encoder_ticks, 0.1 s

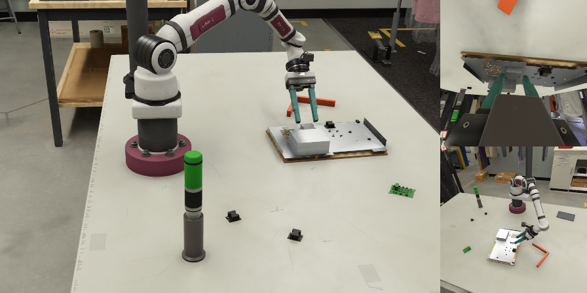R joints -37 65 68 -65 93 -67, 422 134 806, 6 -70 -71, 100 7 1, 40. Camera 1 -1324 1496, 11 88 -47, 99 -11 2
1630,2790,2821,1303,3103,1291,40

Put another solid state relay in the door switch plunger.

1639,2738,2874,1315,3100,1296,40
